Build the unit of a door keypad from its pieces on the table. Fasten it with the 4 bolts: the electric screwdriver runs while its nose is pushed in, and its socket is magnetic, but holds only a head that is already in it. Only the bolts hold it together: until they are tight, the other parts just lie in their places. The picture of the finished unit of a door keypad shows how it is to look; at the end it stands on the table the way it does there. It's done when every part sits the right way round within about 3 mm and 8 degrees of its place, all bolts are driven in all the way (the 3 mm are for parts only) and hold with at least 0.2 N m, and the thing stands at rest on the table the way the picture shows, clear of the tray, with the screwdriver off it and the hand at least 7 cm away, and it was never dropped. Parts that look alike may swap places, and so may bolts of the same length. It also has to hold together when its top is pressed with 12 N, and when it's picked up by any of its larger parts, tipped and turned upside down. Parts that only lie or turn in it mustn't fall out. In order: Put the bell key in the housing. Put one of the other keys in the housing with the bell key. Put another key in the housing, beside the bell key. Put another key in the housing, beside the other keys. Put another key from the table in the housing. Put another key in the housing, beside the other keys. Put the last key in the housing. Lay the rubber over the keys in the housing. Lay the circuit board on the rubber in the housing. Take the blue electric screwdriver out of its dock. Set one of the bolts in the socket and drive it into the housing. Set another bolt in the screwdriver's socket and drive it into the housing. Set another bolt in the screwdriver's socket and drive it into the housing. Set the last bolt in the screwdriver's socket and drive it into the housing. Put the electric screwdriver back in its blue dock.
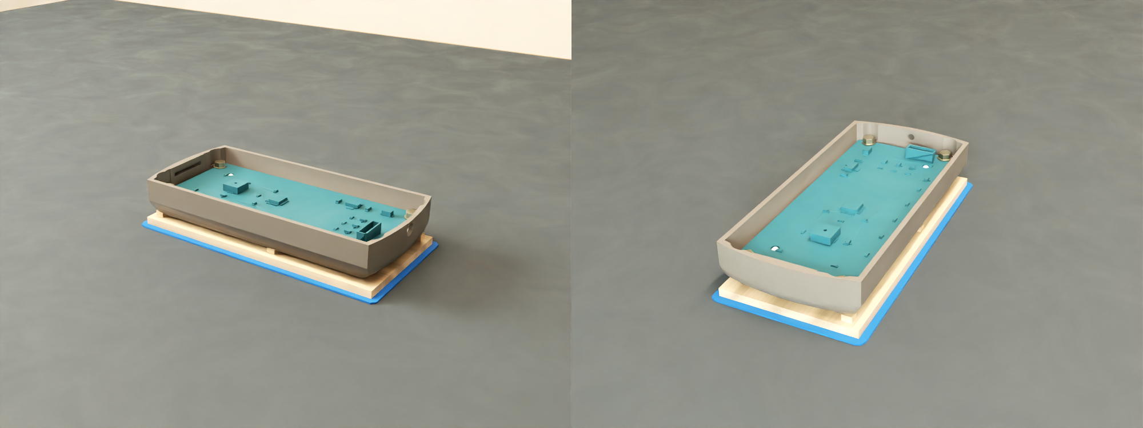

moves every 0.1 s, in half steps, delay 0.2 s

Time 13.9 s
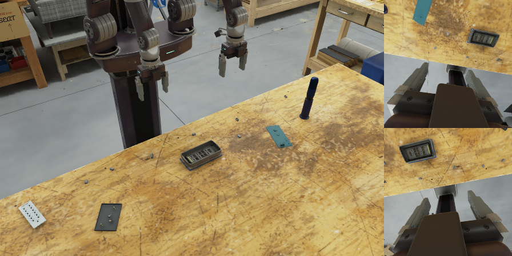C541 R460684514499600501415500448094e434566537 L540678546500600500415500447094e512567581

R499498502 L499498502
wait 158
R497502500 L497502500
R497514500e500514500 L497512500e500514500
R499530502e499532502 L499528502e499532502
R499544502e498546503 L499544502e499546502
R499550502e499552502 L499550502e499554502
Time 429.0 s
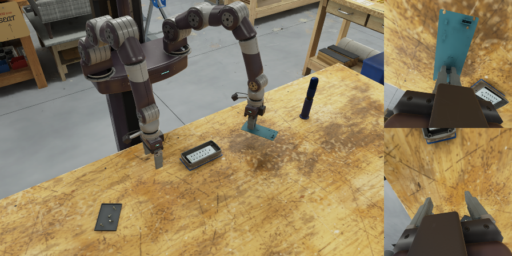C541 R459732472500600501553501415080e442610493 L564737527501600500447500415012e537619549

R408494449 L413500460499464502500
R412498451 L412502461499464502500
R419502455 L415504464499464502500e453496459
R437506465e459514478 L420504465499464502500
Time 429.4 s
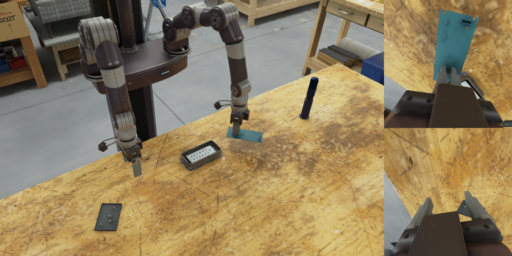C541 R438730460500600501553501415080e429609486 L543737517500600500475500403012e527617541

R459510475 L424506465499464502500e451504465
R480506490 L428508470499464502500
L434504472499464502500
L439510476499464502500
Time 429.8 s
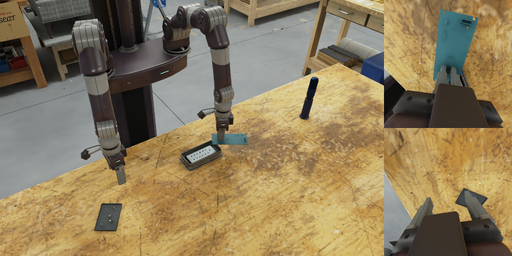C541 R427732453500600501553501415080e419611481 L528739510500600500499500400012e516617533

L446508476500464500500
L455508480500464500500
L464510484499464502500
L477512491499464502500
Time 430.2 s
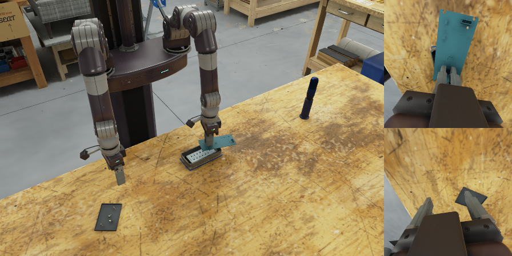C541 R427732453499600501553501415080e419611480 L515740504500600500526500403012e506618528

L485510497500466500500
L494506501498480499500
hold
hold
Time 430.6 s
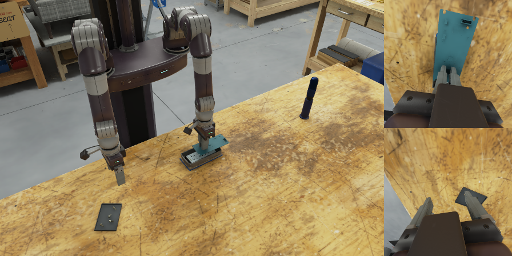C541 R427732453499600501553501415080e419611480 L509743501500600500552501415012e502620525

L500498500500500500500
hold
L500498503
hold
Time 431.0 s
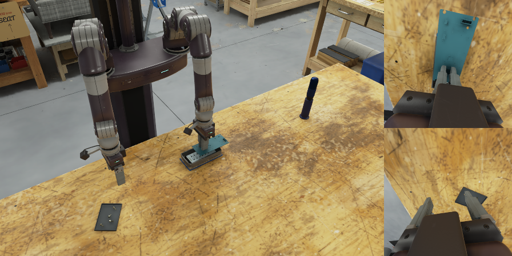C541 R427732453499600501553501415080e419611480 L509743501500600500553500415012e502621525

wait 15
L494498498
L483498490
L472500485
L464502482
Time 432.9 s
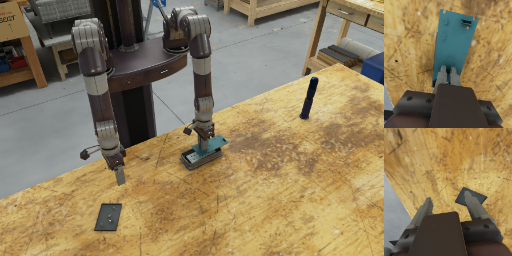C541 R427732453499600501553501415080e419611480 L508743501500600500553500415012e502621525

L464504479
L470506481
L481506489
hold
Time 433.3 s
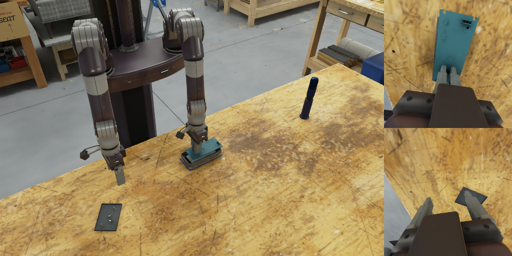C541 R427732453499600501553501415080e419611480 L501744496500600500553500415012e496622523

hold
R500498503
hold
hold
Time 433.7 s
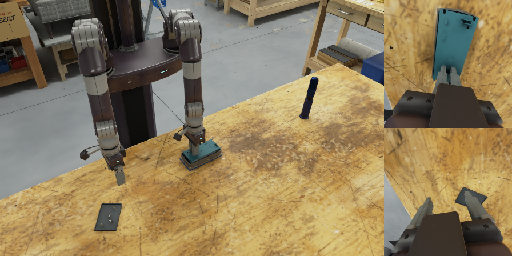C541 R427732453499600501553501415080e419611480 L499745495500600500553500415012e495623522

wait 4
L498500503
L498504503
L499510502
L499514502
L499516502
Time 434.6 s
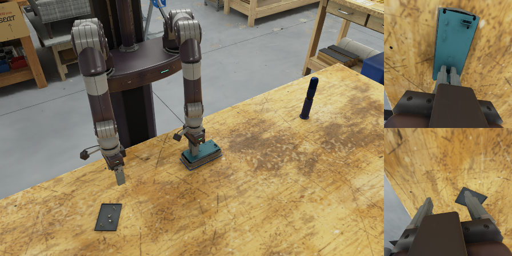C541 R427732453499600501553501415080e419611480 L499746495500600500553500415012e494624522

L500514503
L500510503
L500508503
L500506503
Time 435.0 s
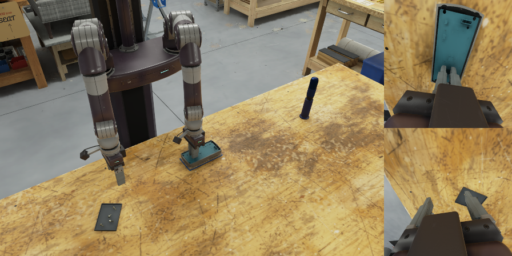C541 R427732453499600501553501415080e419611480 L499749495500600500553500415012e494627521

hold
hold
hold
hold
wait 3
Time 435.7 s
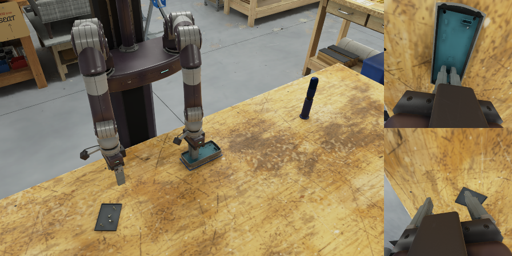C541 R427732453499600501553501415080e419611480 L499751495500600500553500415012e494628521

hold
L500498503500500500514
L500498503500500500509
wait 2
L499496502
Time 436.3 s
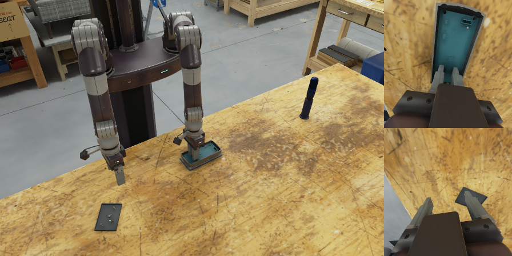C541 R427732453499600501553501415080e419611480 L499751495500600500553500415020e495628521

L499482502
L502468504
R500498503 L510464510
L523466516
L537472524
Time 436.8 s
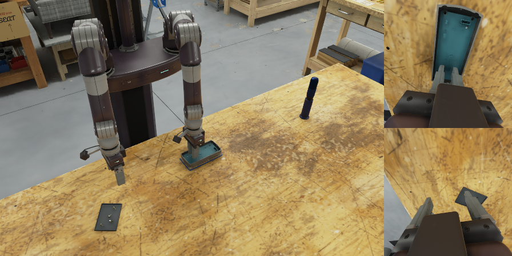C541 R427732453499600501553501415080e419611480 L499747495500600500553500415021e494625522

L546480528500500500540
L539488525500500500540
L526490519500500500540
L512494511500500500521
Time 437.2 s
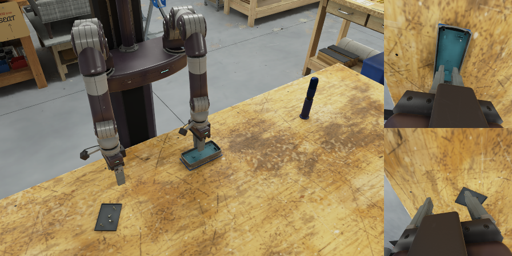C541 R427732453499600501553501415080e419611480 L504742499500600500553500415021e500619525

hold
L500498503
hold
hold
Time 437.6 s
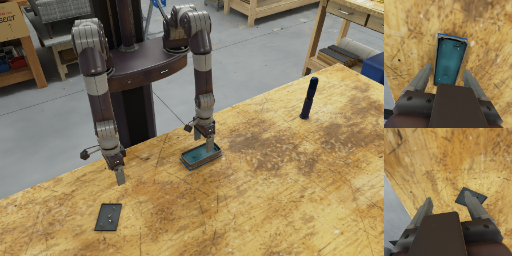C541 R427732453499600501553501415080e419611480 L509741502499600499553500415080e502618526

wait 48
R500494503 L500496503
R500484503 L500484503
R500468503e500470497 L500468503e500470497
R499456502e502458494 L499456502e500458493
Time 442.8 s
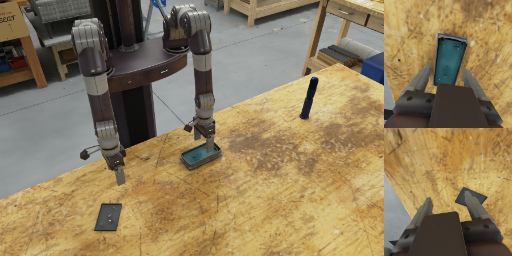C541 R427732453499600501553501415080e419611480 L509740502500600500553500415080e502618526

R499456502 L499458502
R500466503e501470498 L500468503e500470497
R500482503 L500482503
hold
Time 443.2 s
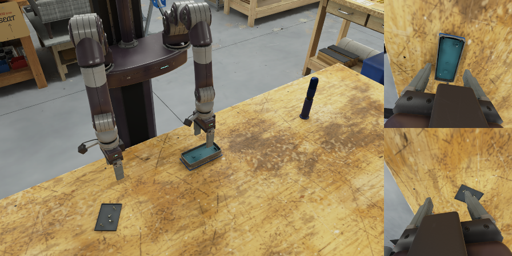C541 R427724453499600501553501415080e419603481 L509732502500600499553500415080e502610526

hold
hold
hold
hold
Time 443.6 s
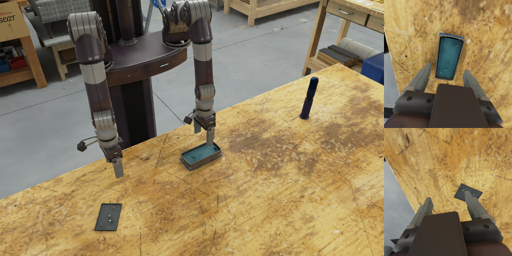C541 R427722453499600501553501415080e419601480 L509730502500600500553500415080e502608526

hold
R500498503
hold
B500504500
B501513500
B502525500
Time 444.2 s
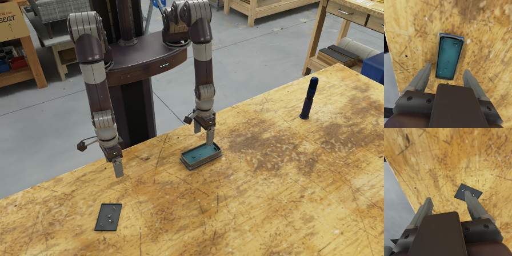C541 R427722453499600501553501415080e419601480 L509730502500600500553500415080e502608526

B503537500
B503547500
L505500506500500500500 B504555500
B504560499
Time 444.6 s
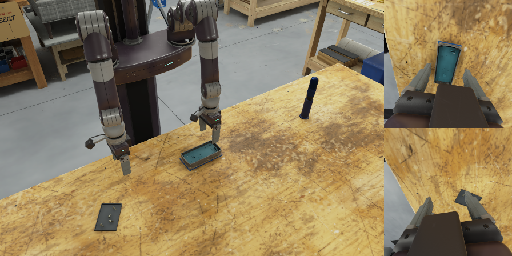C541 R435722457500600501553501415080e428601485 L518730506500600500553500415080e512608531

L497498500 B504564499
B504566500
B505564500
B504560500
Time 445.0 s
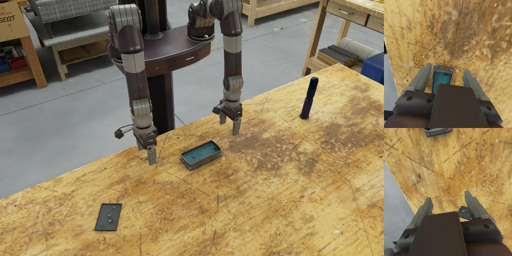C541 R458722469499600501553501415080e450601497 L540730518500600500553500415080e533608543

B504555500
B503547500
B502536500
B502526500
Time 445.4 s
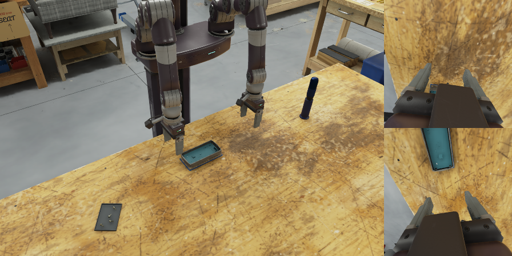C541 R479722480499600501553501415080e473601509 L562730529500600500553500415080e557608555

B501512500
hold
hold
hold
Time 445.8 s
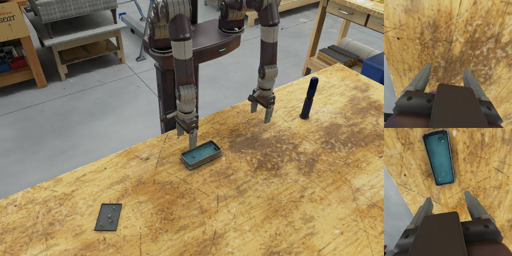C541 R492721487499600501553501415080e484601514 L575730536500600500553500415080e567608560

hold
hold
hold
hold
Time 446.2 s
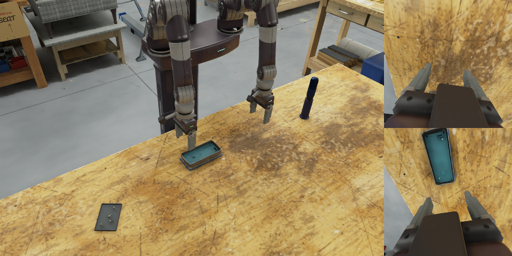C541 R491722487500600501553501415080e483601514 L573730536500600500553500415080e567608560

hold
hold
hold
hold
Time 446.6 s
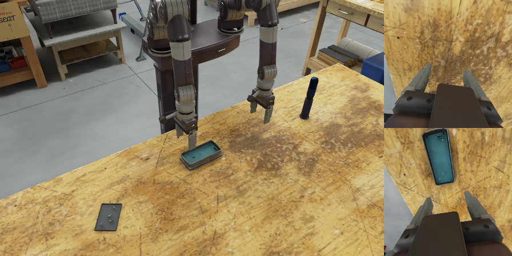C541 R491722487499600501553501415080e484601514 L574730536500600500553500415080e567608560

hold
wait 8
L500496503500500500492
L505480503
L511456505
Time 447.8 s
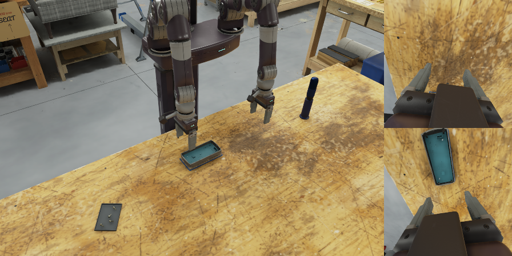C541 R491722487499600501553501415080e483601514 L574730536500600500553500415080e567608560

L527438514
L546430525
L560430533
L569434537
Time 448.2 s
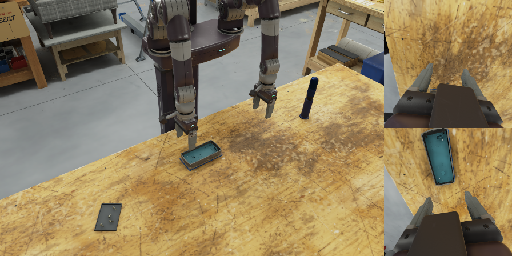C541 R491722487499600501553501415080e483601514 L577722537500600500553500415072e568601564

L575442539
L581446541
L585452543
L585458546
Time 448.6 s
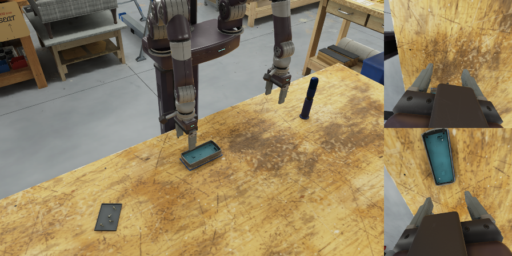C541 R491722487499600501553501415080e483601514 L589710543500600499553499415072e575590575

L587464547
L587468547
L588470549
L588472549
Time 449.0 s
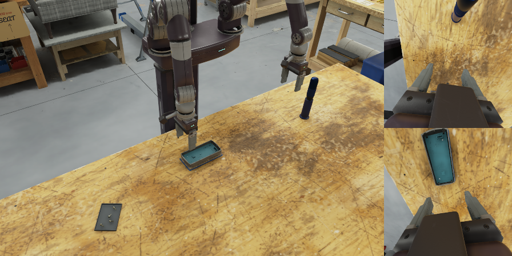C541 R491722487499600501553501415080e483601514 L609699553500600499553500415072e583585585

L588476549
L585482546
L568492536
L549500525
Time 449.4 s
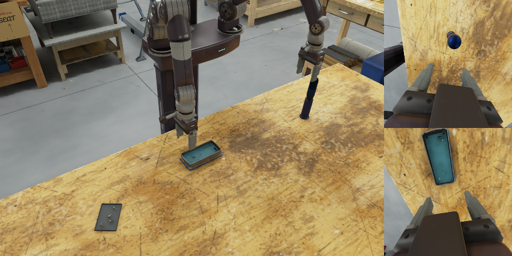C541 R491722487499600501553501415080e483601514 L628693563499600499553500415072e591585594

L527502514
hold
hold
hold
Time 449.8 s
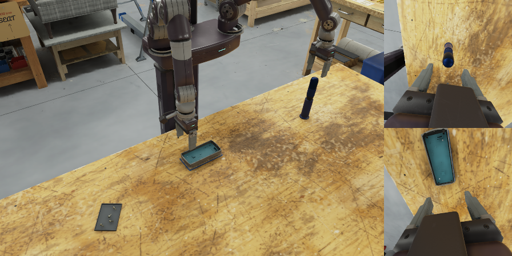C541 R491722487499600501553501415080e483601514 L639693569499600500552500415072e596588597

hold
hold
hold
hold
hold
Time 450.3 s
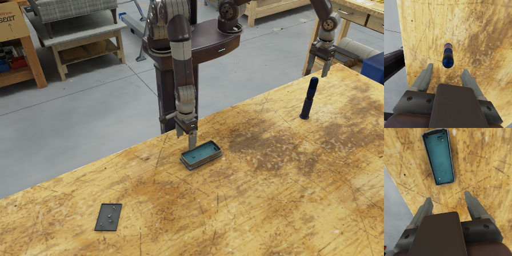C541 R491722487499600501553501415080e483601514 L639693569500600500553500415072e596588597

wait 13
L499500502
L502514504
L504532505498500499476
L504544505
L501550506
L498554503
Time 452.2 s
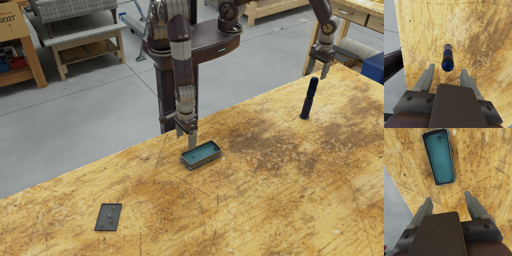C541 R491722487499600501553501415080e483601514 L640698569500600500553499415050e598590596

L499556502
L499554502
L499552502
L499546502
